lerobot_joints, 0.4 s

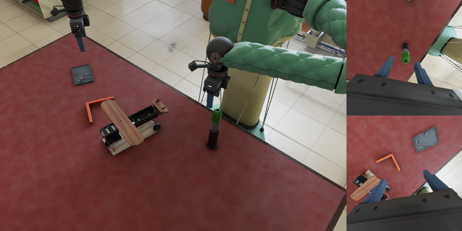R joints 90 71 -87 115 -89 92 84, 675 -423 309, 0 0 -100, -64 -77 0, 99. L joints 100 54 -101 132 -89 83 1, 568 184 281, 1 0 -100, -97 -23 -1, 56. Torso joints 708. Camera 1254 583 1057, -51 -44 -74, -65 76 0
{"right_j1.pos": 89.7, "right_j2.pos": 71.1, "right_j3.pos": -86.7, "right_j4.pos": 115.1, "right_j5.pos": -89.0, "right_j6.pos": 92.5, "right_j7.pos": 84.0, "right_grip.pos": 90, "left_j1.pos": 99.5, "left_j2.pos": 54.4, "left_j3.pos": -101.3, "left_j4.pos": 132.2, "left_j5.pos": -89.2, "left_j6.pos": 83.2, "left_j7.pos": 0.7, "left_grip.pos": 51, "t1.pos": 707.6}

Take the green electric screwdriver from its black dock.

{"right_j1.pos": 89.5, "right_j2.pos": 71.1, "right_j3.pos": -86.8, "right_j4.pos": 115.0, "right_j5.pos": -89.2, "right_j6.pos": 92.3, "right_j7.pos": 84.0, "right_grip.pos": 90, "left_j1.pos": 98.9, "left_j2.pos": 56.9, "left_j3.pos": -101.8, "left_j4.pos": 133.7, "left_j5.pos": -89.8, "left_j6.pos": 83.2, "left_j7.pos": 1.0, "left_grip.pos": 51, "t1.pos": 709.8}
